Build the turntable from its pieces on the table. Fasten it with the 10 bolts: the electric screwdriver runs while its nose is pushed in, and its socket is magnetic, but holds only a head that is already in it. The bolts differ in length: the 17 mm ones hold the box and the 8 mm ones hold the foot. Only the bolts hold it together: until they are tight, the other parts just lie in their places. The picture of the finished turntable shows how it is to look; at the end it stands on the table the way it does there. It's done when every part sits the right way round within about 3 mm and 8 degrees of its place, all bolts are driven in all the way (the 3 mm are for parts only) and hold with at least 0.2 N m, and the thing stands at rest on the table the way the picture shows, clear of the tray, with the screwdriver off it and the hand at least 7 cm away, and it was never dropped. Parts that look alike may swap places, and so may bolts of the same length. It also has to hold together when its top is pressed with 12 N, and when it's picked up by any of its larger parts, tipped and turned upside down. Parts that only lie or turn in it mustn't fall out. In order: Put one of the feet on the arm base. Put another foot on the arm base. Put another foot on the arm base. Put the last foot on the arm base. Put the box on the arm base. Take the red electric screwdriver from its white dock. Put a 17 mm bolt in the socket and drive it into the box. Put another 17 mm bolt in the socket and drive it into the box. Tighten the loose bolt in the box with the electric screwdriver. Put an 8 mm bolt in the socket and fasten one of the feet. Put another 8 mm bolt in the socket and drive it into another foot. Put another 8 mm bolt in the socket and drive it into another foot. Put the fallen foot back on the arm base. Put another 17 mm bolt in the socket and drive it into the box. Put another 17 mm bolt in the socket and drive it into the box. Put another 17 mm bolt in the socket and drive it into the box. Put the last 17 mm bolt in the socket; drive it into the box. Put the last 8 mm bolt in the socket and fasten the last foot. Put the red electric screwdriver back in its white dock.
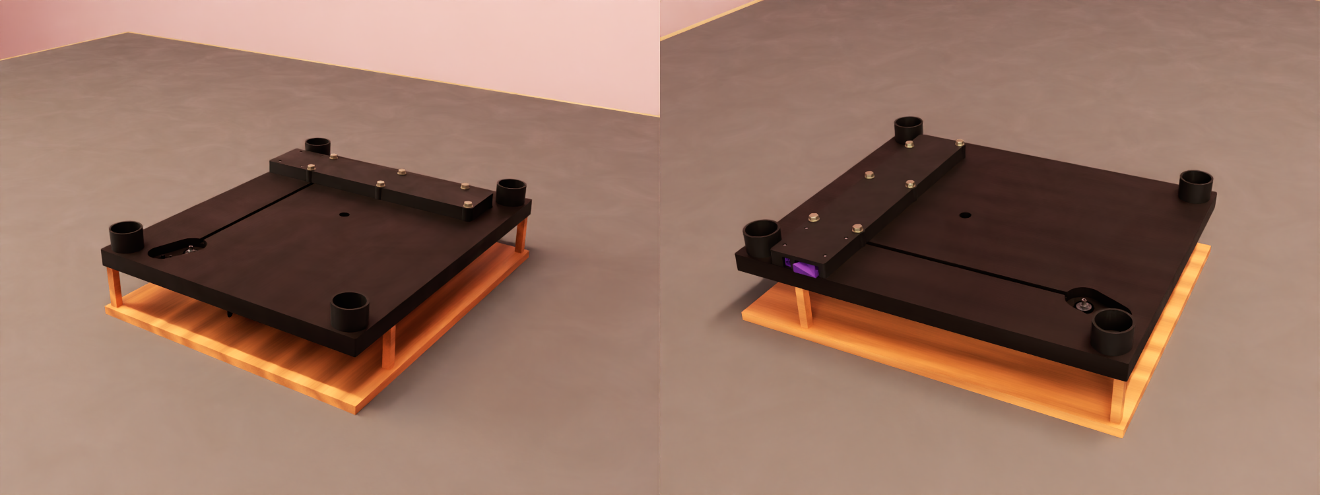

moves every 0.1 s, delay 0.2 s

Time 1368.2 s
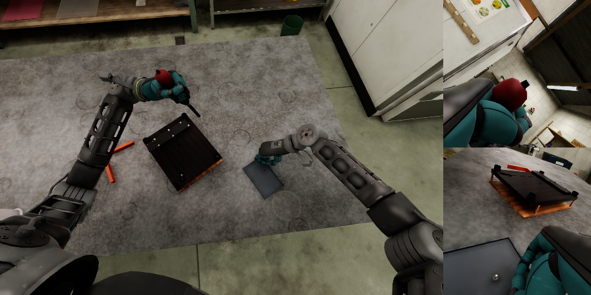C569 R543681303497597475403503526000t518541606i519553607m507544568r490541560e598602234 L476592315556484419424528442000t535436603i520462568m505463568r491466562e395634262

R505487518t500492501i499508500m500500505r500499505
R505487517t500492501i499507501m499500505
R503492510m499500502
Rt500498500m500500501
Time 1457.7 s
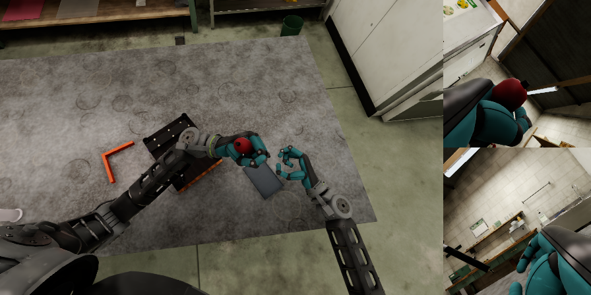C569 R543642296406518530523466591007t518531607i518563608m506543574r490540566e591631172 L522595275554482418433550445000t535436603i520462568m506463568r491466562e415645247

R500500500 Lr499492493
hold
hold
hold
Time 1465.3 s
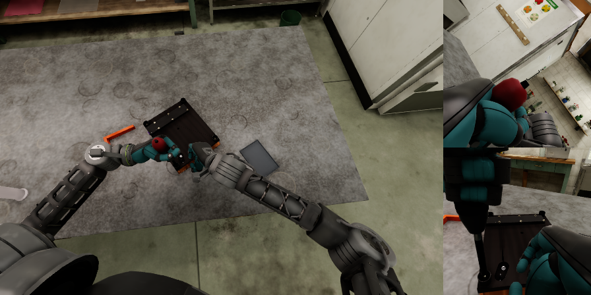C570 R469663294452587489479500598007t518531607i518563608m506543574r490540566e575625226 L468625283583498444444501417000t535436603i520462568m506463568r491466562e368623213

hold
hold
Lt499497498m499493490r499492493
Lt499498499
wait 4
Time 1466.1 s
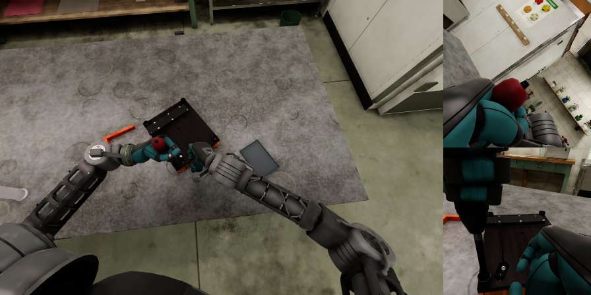C570 R469663294452587489478500598007t518531607i518563608m506543574r490540566e575625226 L468625283583498444444501417000t535436603i520462568m505463568r491466562e368623213

Lt499498498m500492490
hold
Lt499497498
Lm501493490
hold
Lt499498499
Lt500499500
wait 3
L499500501
L497501502t499498498
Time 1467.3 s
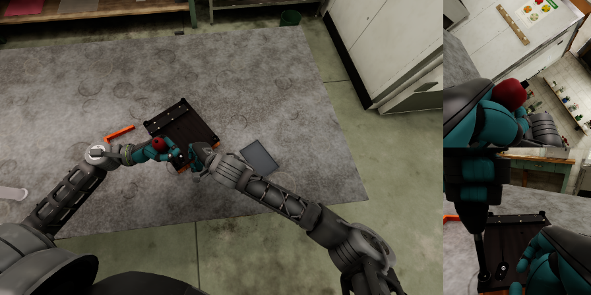C570 R469663294452587489479500598007t518531607i518563608m506543574r490540566e575625226 L468625283583498444444501417000t535436603i520462568m506463568r491466562e368623213

L496502502
Lt499497498
hold
L500502500
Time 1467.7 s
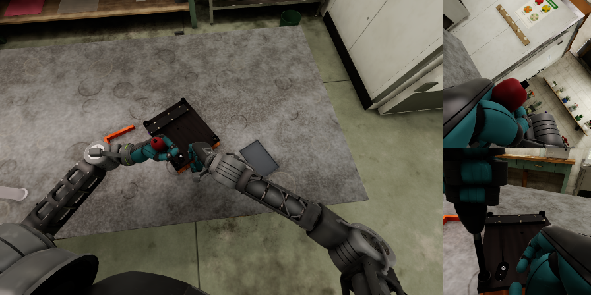C570 R469663294452587489479500598007t518531607i518563608m506543574r490540566e575625226 L467625283583498444444501417000t535436602i520462568m506463568r491466562e368623213

L500503500e498499502
L500504500t499498499m500493490
L500503500t499499500
L500503500
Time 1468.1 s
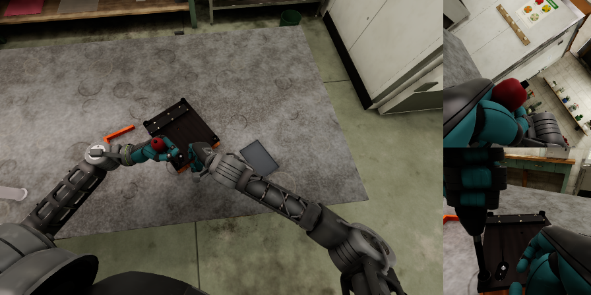C570 R469663294452587489478500598007t518531607i518563608m506543574r490540566e575625226 L467626283582498443443501418000t535435602i520462568m506463568r491466562e368623213

L499503500
L499503501
L500503501
L501502501
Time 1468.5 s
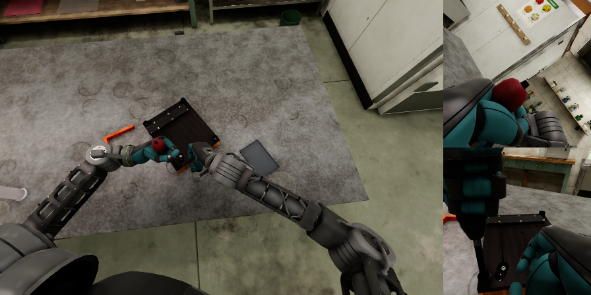C570 R469663294452587489479500598007t518531607i518563608m506543574r490540566e575625226 L467628283583498444444501417000t535436603i520462568m506463568r491466562e368623213

L500502501
hold
L500501500
L500501500
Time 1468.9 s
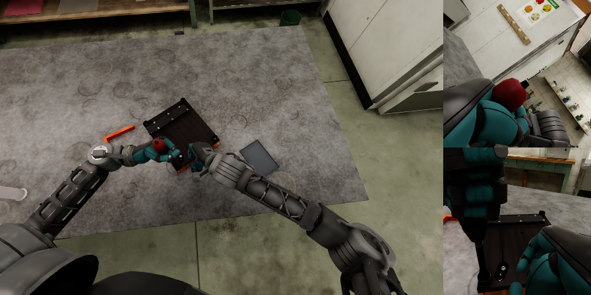C570 R469663294452587489479500598007t518531607i518563608m506543574r490540566e575625226 L467629283583498444444501417000t535436603i520462568m506463568r491466562e369624213

L500502500r499491493
L500499500
Lm499493490
hold
hold
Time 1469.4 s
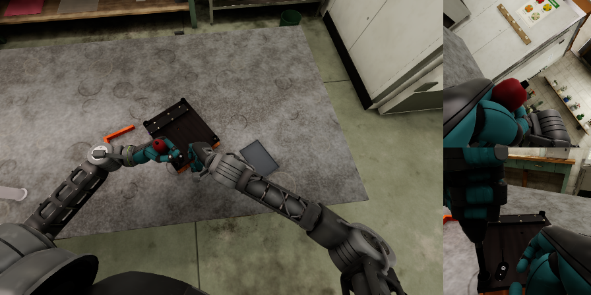C570 R469663294452587489479500598007t518531607i518563608m506543574r490540566e575625226 L467629283583499444444501417000t535436603i520462568m505463568r490466562e368624213

hold
Lt500498498
Lm500493490
Lt499497498
hold
Lm501493490
L500499501501498501500
L501499501
Lt499497498i502492489r500491493
L500499501500499500500
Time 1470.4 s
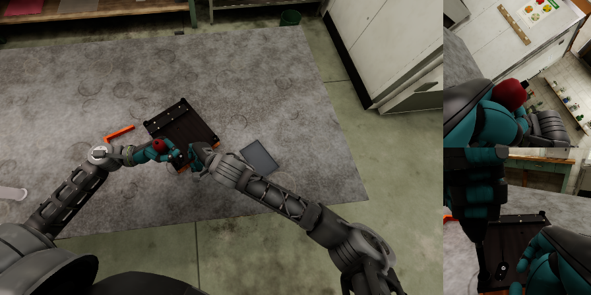C570 R469663294452587489479500598007t518531607i518563608m506543574r490540566e575625226 L467629284583499444444501417000t535436602i520462568m506463568r490466562e369624213

L500500501t499498499
L500501500t500499500
L500501500
L501501500
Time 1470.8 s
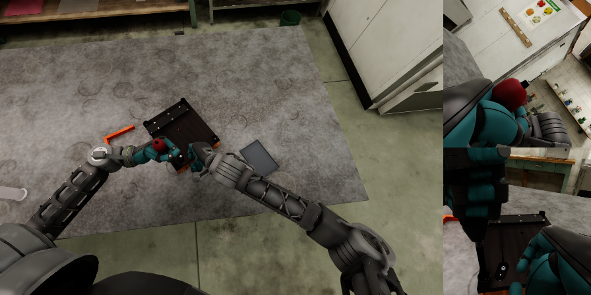C570 R469663294452587489479500598007t518531607i518563608m506543574r490540566e575625226 L467629284584498446446501416000t535436602i520462568m506463568r491466562e369624212

L501501500
L500501500
Li501491489m500493490
L500501500
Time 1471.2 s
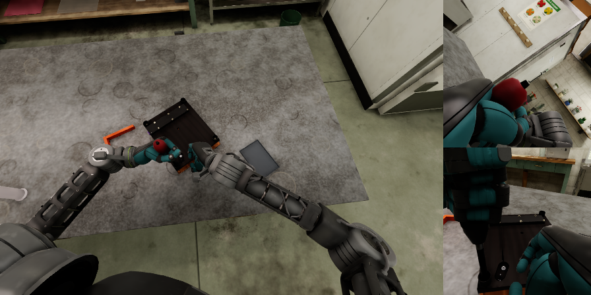C570 R469663294452587489479500598007t518531607i518563608m506543574r490540566e575625226 L467630284584498446446501416000t535436603i520462568m506463568r491466562e369624212

L500501500r499491493
L500501501
L500499500i501492488
L500499500m499493490
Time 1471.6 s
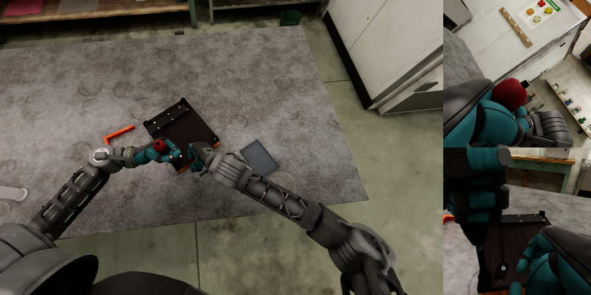C570 R469663294452587489479500598007t518531607i518563608m506543574r490540566e575625226 L467630284584498446446501416000t535436603i520462568m506463568r491466562e370625212

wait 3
Lt499498498
hold
Lm500493490
Lt498497499
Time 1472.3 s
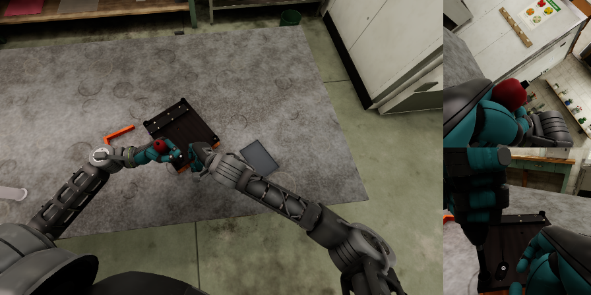C570 R469663294452587489479500598007t518531607i518563608m506543574r490540566e575625226 L467630284584498446446501416000t535436602i520462568m505463568r491466562e370625212

hold
Lt499498499
L500499500501500501500t500499499m501493490
L501500500
L501501501
L501501501
L501501500
L501501498
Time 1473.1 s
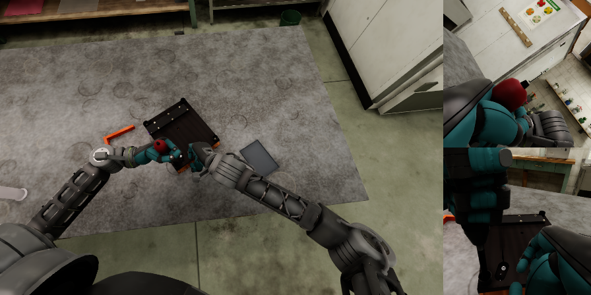C570 R469663294452587489479500598007t518531607i518563608m506543574r490540566e575625226 L468630284584499446446501416000t535436602i520462568m506463568r491466562e370625212

L499501497i500492488
L498501498r499492493
L497500500
L498500502499500500500t499498499m500493490
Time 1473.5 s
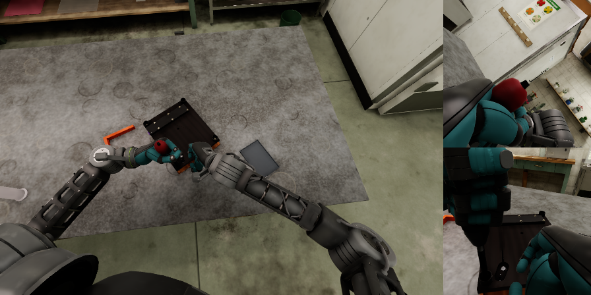C570 R469663294452587489479500598007t518531607i518563608m506543574r490540566e575625226 L468630283584500446446501416000t535436602i520462568m506463568r491466562e369624211

L500501503
L501501502
L502500500t499497499i501492488
Lt499497498
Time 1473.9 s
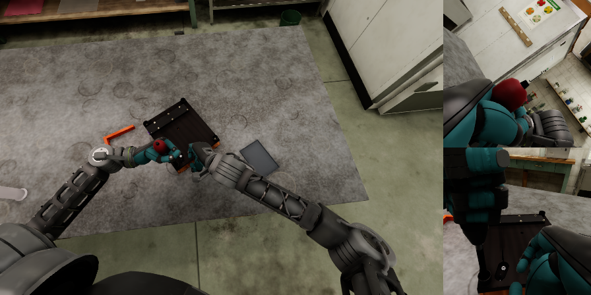C570 R469663294452587489479500598007t518531607i518563608m506543574r490540566e575625226 L467630284584499445445501416000t535436603i520462568m506463568r490466562e369624212

L501500498
L500500498
L499500498t499497498
L499500500i502492488
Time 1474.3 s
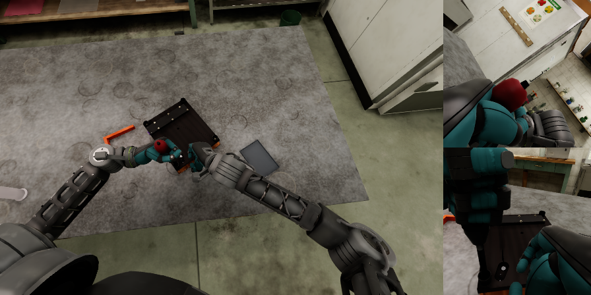C570 R469663294452587489479500598007t518531607i518563608m506543574r490540566e575625226 L468630284584500446446501416000t535436602i520462568m506463568r490466562e369624212

L500500501m499493490
L500500501499500499500
L500501501t500499499
L500502500499500499500
